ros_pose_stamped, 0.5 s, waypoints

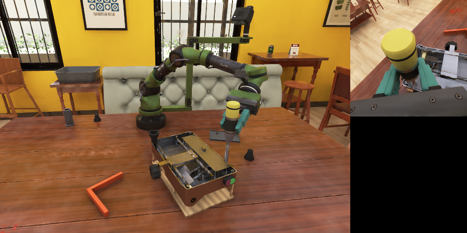R 542 234 251, 59 -59 -56, -71 -71 -1, 37. Camera 1075 -5 535, -90 12 -42, 13 99 1
pose: {position: {x: 0.5419, y: 0.2342, z: 0.2507}, orientation: {x: 0.814, y: -0.340, z: 0.436, w: 0.177}}
gripper: {position: 0.0373}

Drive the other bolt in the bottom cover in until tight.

pose: {position: {x: 0.5528, y: 0.2341, z: 0.2782}, orientation: {x: 0.815, y: -0.340, z: 0.434, w: 0.179}}
gripper: {position: 0.0273}
